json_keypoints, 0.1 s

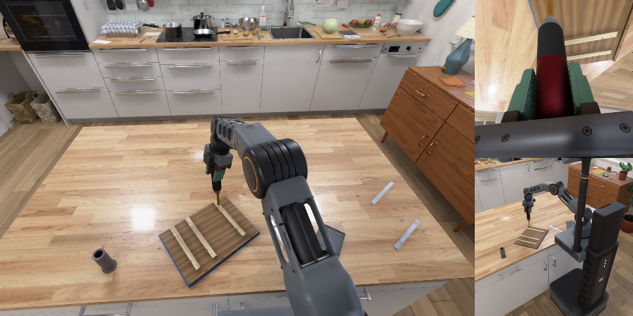R 595 203 225, -15 21 -97, -82 -57 0, 35. Base. Camera 23 161 829, 73 -5 -68, -7 -100 0
{"arm": {"points": [613.1, 177.9, 340.8, 617.9, 218.9, 224.8, 572.8, 187.9, 224.9]}, "base": [0.0, 0.0, 0.000]}

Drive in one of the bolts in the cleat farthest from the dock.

{"arm": {"points": [612.2, 179.0, 337.7, 613.1, 217.4, 221.7, 575.8, 191.8, 221.8]}}
